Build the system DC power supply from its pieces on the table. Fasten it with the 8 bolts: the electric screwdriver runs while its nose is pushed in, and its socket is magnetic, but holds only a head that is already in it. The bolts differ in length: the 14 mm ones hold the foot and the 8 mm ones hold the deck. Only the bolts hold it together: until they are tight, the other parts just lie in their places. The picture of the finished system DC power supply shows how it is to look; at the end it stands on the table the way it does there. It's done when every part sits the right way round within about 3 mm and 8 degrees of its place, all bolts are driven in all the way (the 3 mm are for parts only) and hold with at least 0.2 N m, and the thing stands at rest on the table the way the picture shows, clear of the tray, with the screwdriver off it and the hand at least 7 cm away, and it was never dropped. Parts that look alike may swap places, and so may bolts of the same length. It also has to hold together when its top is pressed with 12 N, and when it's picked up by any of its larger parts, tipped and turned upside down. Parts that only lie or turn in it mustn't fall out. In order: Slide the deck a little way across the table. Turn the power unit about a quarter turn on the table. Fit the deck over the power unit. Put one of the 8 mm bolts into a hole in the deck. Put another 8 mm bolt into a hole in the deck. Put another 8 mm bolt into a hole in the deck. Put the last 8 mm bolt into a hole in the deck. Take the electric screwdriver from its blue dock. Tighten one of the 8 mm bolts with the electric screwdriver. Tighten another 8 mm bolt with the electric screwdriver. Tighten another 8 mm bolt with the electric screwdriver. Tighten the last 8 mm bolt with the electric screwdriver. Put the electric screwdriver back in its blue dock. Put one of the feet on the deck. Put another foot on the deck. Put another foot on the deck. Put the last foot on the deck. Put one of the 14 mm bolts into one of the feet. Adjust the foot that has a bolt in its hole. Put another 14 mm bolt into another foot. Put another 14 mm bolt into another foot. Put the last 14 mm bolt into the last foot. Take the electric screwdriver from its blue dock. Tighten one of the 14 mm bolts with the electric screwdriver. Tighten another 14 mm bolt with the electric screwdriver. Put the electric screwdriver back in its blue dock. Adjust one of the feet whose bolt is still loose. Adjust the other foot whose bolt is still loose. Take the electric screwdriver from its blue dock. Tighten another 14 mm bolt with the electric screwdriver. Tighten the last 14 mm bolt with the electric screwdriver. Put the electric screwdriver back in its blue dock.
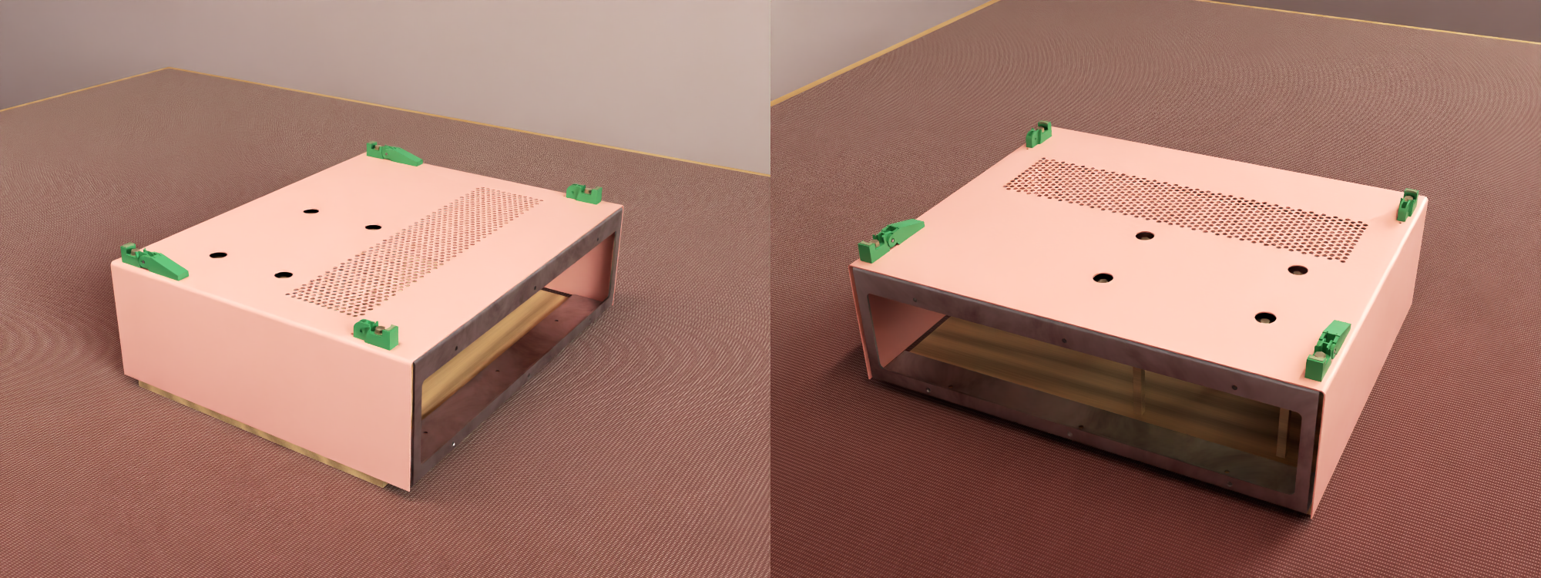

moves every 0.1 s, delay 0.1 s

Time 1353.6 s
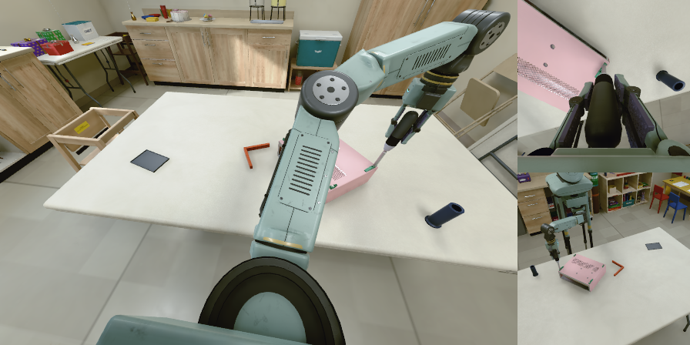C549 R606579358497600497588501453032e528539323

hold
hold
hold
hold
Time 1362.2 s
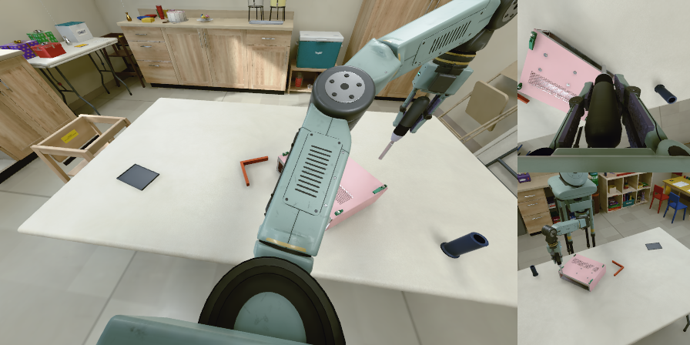C550 R606569358497600496588501453032e532536319

hold
R500496497
hold
hold
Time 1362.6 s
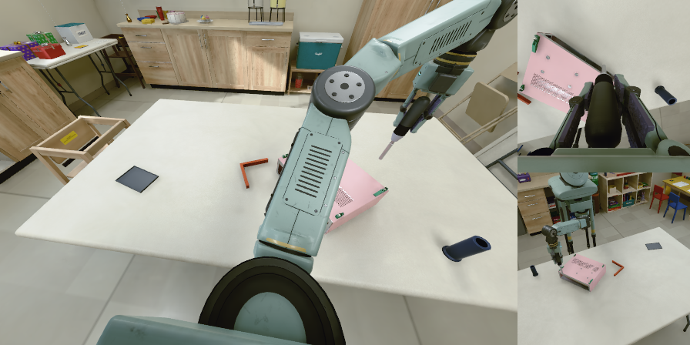C549 R606569358497600496588501453032e532536320

hold
hold
hold
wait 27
R498499503500497500500
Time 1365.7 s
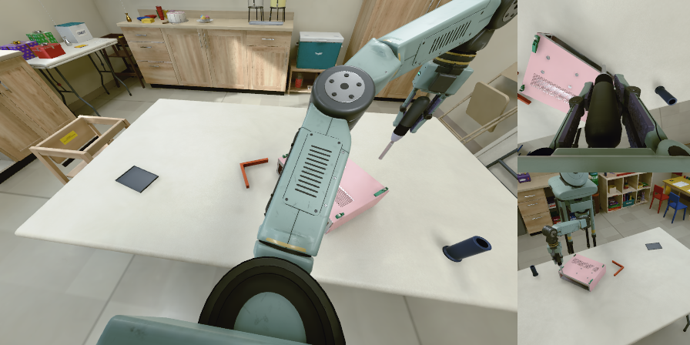C549 R606569358497600496588501453032e532536320

R494500507500491500500
R489501513500483500500
R485501517500477500500
R482502520500473500500
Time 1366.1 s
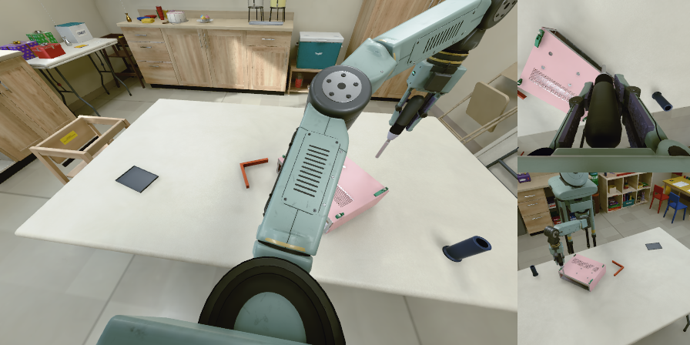C549 R602569362498600496595501470032e529537321

R480502521500472500500
R481502521500472500500
R480501522500471500500
R480501522500471500500
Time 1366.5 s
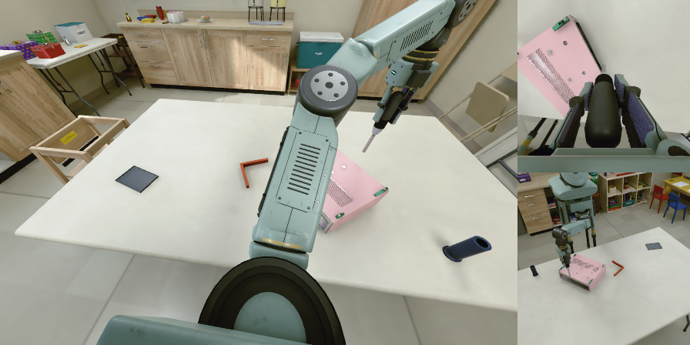C549 R594571371500600495599501513032e525537323

R480502522500471500500
R480503521500471500500
R481502520501472500500
R480502521501471500500
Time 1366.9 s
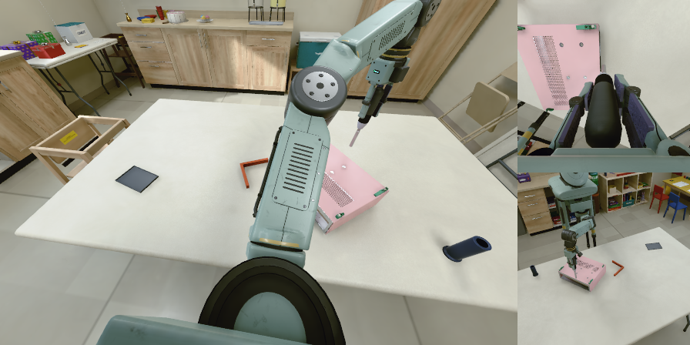C549 R585572381502600495584501555032e521538324

R481502521500472500500
R481502521500472500500
R481502520500472500500
R484501518500476500500
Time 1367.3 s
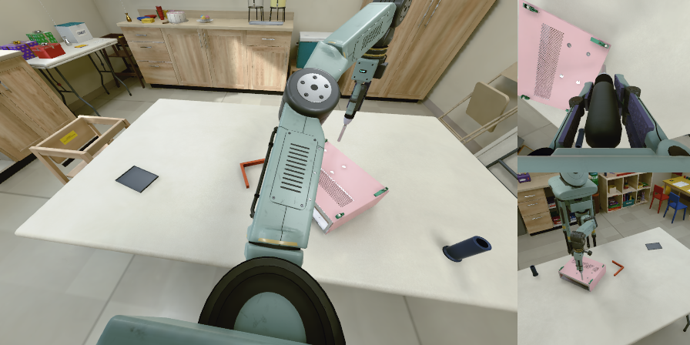C549 R576573390504600497552501585032e520540325

R489500513500483500500
R494500507501490501500
R498499502501496501500
R500499500500499500500
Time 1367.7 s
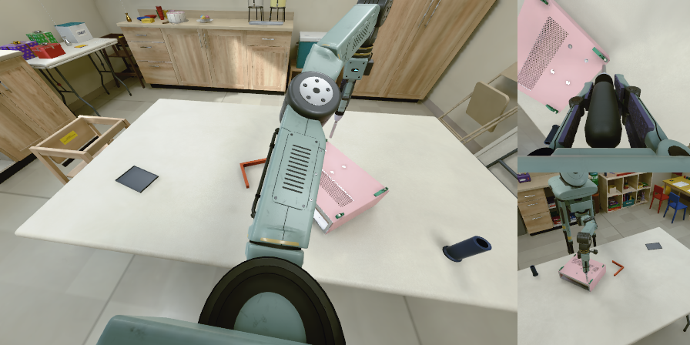C549 R572574395504600498531501595032e521540325

hold
R500499500
hold
hold
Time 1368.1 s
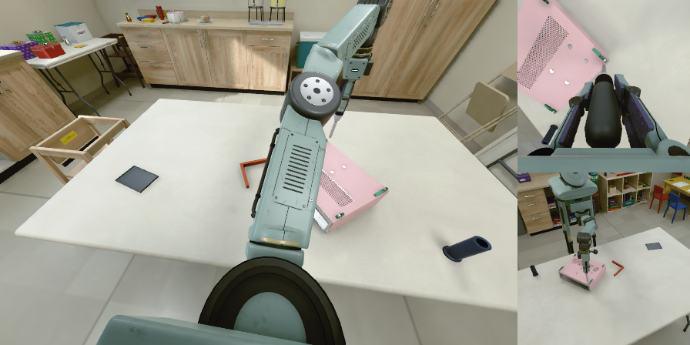C549 R572574395504600498531501595032e521541325

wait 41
R499499500
R496500501
R493501502
R492503502
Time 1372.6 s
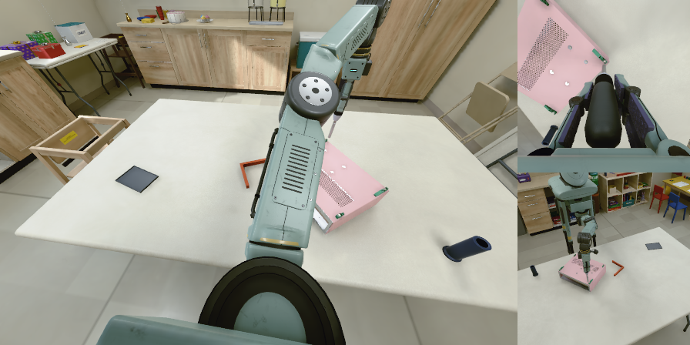C549 R571575396504600498531501595032e520541326

R493504502
R497503501
R500502500
hold
